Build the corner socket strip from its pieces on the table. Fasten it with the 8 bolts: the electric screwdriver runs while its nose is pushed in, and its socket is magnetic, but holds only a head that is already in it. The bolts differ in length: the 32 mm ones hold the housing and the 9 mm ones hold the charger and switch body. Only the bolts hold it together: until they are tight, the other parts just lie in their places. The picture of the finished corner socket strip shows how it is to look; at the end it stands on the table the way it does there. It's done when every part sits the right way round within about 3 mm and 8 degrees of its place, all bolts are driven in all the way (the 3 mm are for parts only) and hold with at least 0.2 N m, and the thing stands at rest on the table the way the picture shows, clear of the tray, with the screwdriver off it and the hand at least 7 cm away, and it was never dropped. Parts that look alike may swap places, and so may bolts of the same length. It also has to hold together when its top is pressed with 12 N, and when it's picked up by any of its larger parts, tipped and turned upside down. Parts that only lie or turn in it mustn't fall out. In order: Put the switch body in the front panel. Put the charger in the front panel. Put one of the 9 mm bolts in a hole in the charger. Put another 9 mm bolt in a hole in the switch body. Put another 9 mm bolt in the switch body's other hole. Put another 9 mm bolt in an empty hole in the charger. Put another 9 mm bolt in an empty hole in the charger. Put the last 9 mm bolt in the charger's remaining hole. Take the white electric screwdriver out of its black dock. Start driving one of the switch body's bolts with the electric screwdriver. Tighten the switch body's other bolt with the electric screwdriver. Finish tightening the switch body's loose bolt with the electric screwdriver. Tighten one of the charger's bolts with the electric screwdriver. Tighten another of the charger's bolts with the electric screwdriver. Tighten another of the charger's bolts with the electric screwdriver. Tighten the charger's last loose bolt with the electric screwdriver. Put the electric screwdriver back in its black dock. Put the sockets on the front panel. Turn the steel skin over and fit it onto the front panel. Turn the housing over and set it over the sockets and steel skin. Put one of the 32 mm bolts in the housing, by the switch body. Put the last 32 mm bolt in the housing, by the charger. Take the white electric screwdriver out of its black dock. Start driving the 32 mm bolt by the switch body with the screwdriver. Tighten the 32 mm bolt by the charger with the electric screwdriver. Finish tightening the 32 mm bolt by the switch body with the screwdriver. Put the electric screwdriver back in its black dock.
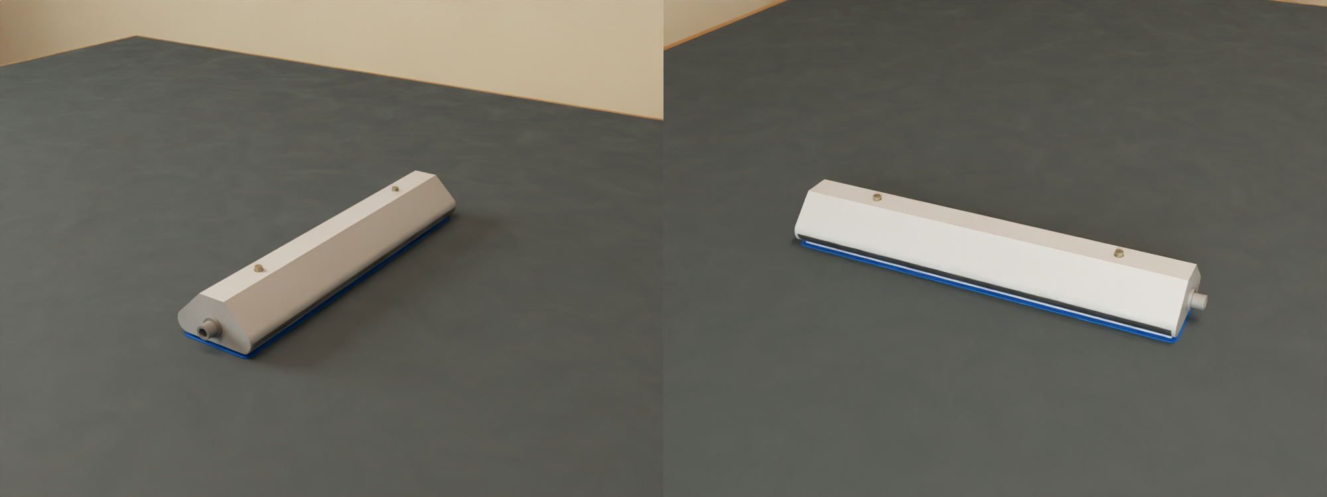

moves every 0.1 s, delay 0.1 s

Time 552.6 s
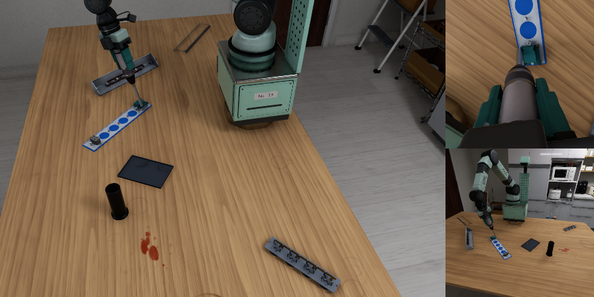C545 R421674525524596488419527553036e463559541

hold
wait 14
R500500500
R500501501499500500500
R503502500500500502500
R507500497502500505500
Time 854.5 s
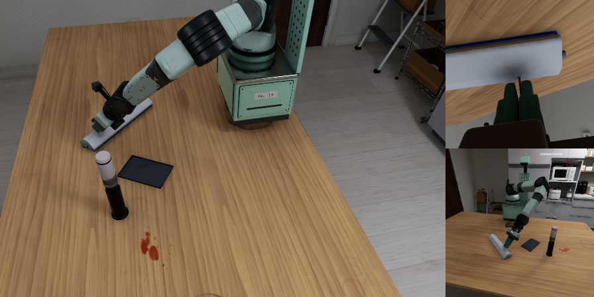C545 R399702479441574531453500412006e491603443

R497500500
R499500499
R500500497
R500500498
R501500500
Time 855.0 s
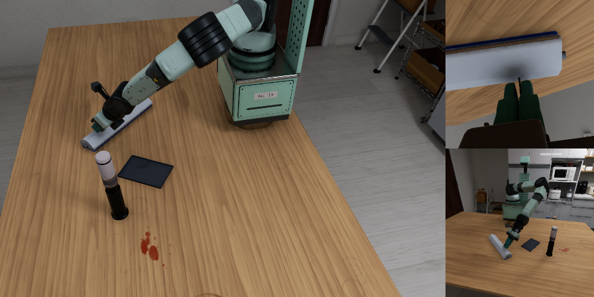C545 R399702479441575531453500412006e492605442

hold
hold
hold
hold
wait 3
R500501501
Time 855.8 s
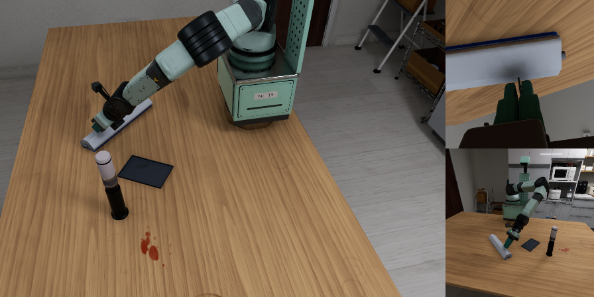C545 R399702479441574531453500412006e491604442

hold
hold
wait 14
R500501500
R500503500
R499504500
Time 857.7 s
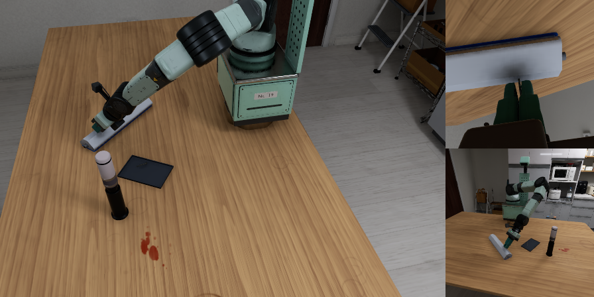C545 R399703479441575531453500412006e491604443

R499504500
R499504500
R500504500
R500503500
R501503500
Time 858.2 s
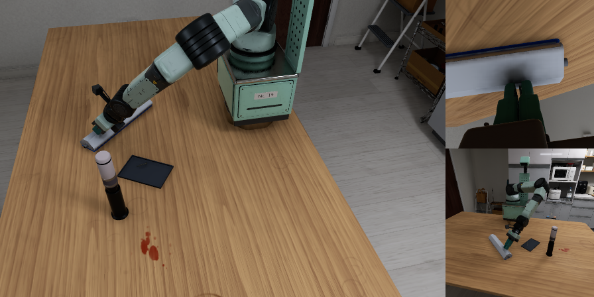C545 R399705479441575531453500412006e490605443

R501503500
hold
hold
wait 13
R500500500500500500514
R500500500500500500505
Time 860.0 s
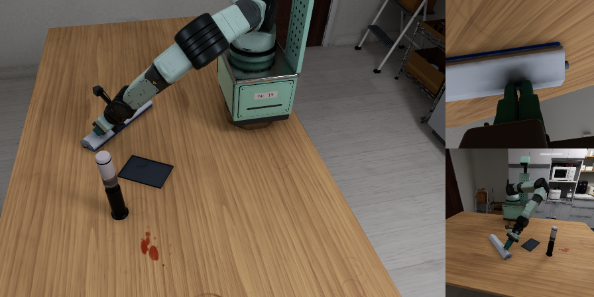C545 R399706479441574531453500412006e490605443

hold
hold
hold
hold
hold
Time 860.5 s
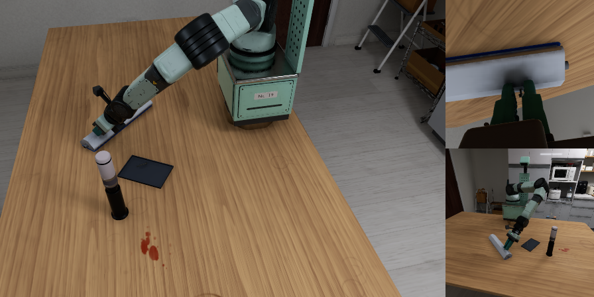C545 R399706479441574531453500412011e490605443

hold
hold
hold
hold
hold
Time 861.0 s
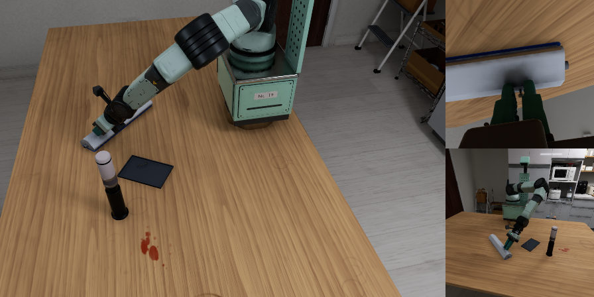C545 R399706479441574531453500412011e490605443

hold
hold
hold
hold
hold
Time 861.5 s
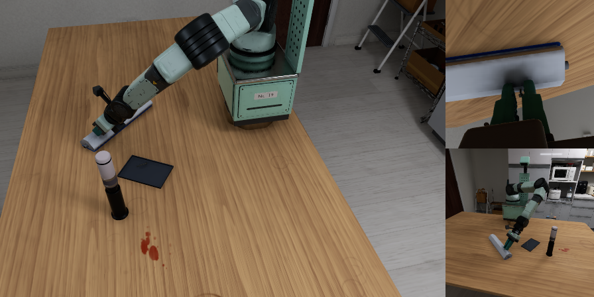C545 R399706479441574531453500412011e490605443

hold
hold
hold
hold
hold
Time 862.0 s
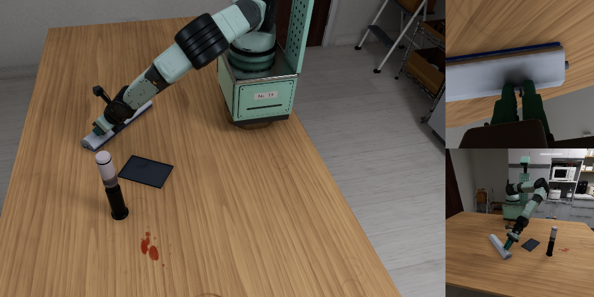C545 R399706479441574531453500412011e490605443

hold
hold
hold
hold
hold
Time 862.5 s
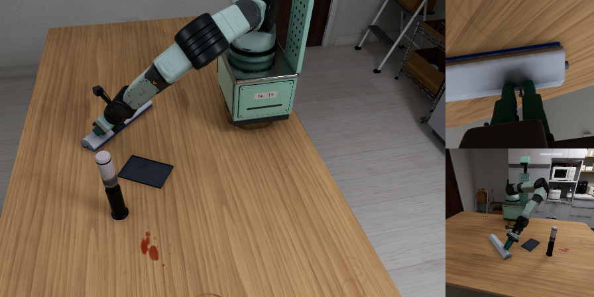C545 R399706479441574531453500412011e490605443

hold
hold
hold
hold
hold
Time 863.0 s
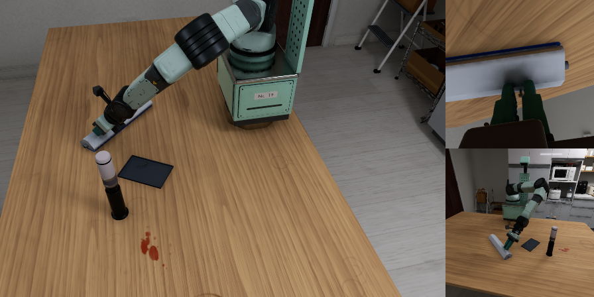C545 R399706479441574531453500412011e490605443

hold
hold
hold
hold
hold
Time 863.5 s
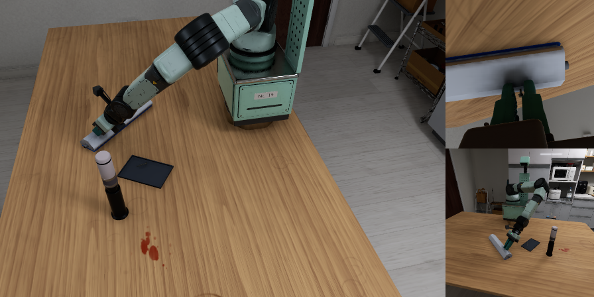C545 R399706479441574531453500412011e490605443

hold
hold
hold
hold
hold
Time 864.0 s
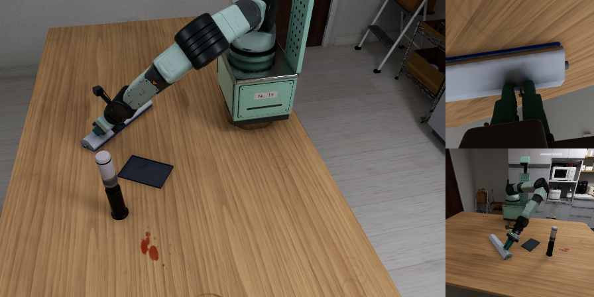C545 R399706479441574531453500412011e490605443

hold
hold
hold
hold
hold
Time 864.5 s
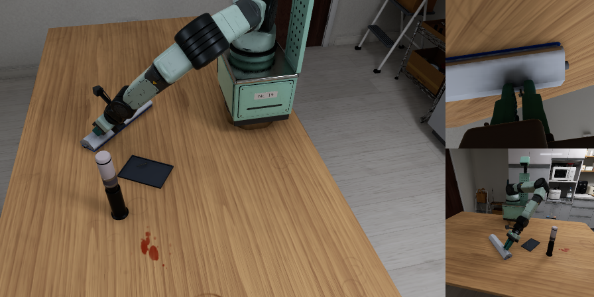C545 R399706479441574531453500412011e490605443

hold
hold
hold
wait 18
R500496500
R500488500500501500500
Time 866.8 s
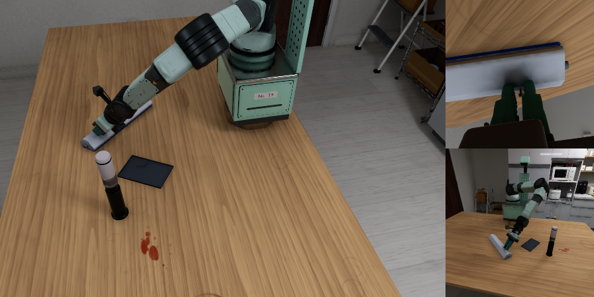C545 R399706479441574531453500412011e490605443

R501485499498503500503
R504488497494507500500
R508493495491511500500
R510496492489513501496
R511498490489513501500
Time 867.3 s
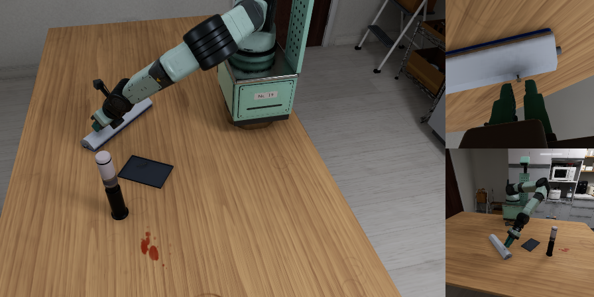C545 R401700478444577531445493417014e495605440

R511499491488514500500
R511500492488514500500
R511500492488514500500
R511500491488514500500
R511499491489514500500
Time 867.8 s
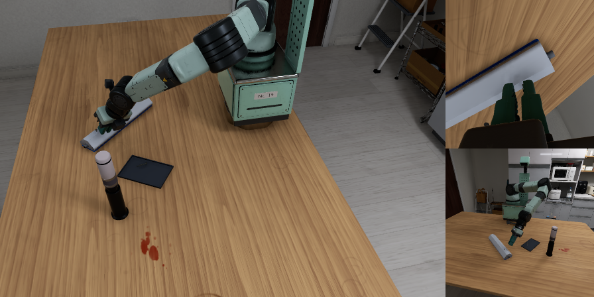C545 R407700473451583527426476437010e501605439

R512499491488514500500
R511500492488514500500
R511501493488514500500
R511501492489513500500
R510501491489513501500
